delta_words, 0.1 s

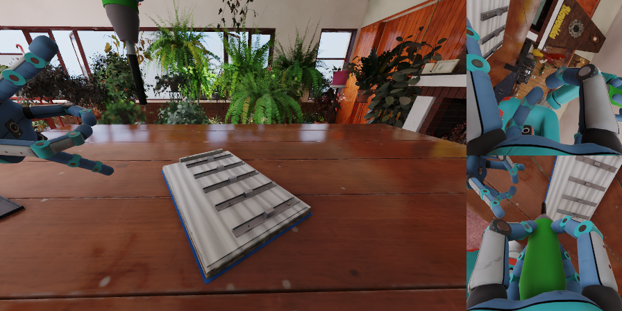R -127 -97 234, -1 100 1, 100 1 2, 26, tips 0 -20 122, 20 0 122, 0 19 122, -21 0 122. L -194 54 213, 91 7 40, -36 -33 87, 9, tips 0 11 111, 92 0 112, 0 -11 111, -92 0 112. Base. Head -24 25. Camera 224, 0 42 91, 100 0 0

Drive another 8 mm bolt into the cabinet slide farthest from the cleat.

R right 20 down 13 away 20 cw 3 close 15t501531478i460498466m503460467r539498468 L left 39 down 12 near 4 tipaway 6 cw 2 tipleft 14 open 1t500500500i502500498m500499500r496500497 B500500500 E499500
